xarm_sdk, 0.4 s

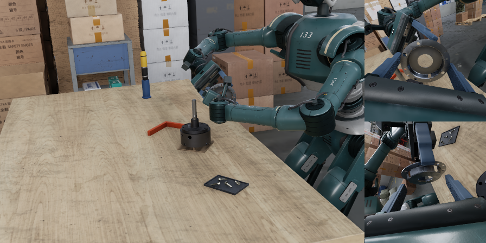R 399 -34 207, -21 87 -45, 70 -19 -69, 85. L 404 2 201, -34 -94 -9, -80 34 -50, 99. Base. Camera 886 1497 660, -21 -92 -32, -97 24 -6
right.set_servo_cartesian([398.8, -34.3, 207.1, -122.9, -34.5, 33.6])
right.set_gripper_position(656)
left.set_servo_cartesian([403.6, 2.2, 201.4, -99.8, -59.5, 168.5])
left.set_gripper_position(766)
base.move(0.0, 0.0, 0.0)

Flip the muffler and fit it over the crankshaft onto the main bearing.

right.set_servo_cartesian([396.6, -20.1, 200.0, -122.9, -34.5, 33.6])
left.set_servo_cartesian([403.5, 2.1, 201.6, -99.7, -59.5, 168.5])
left.set_gripper_position(641)
base.move(0.0, -0.3, 0.0)
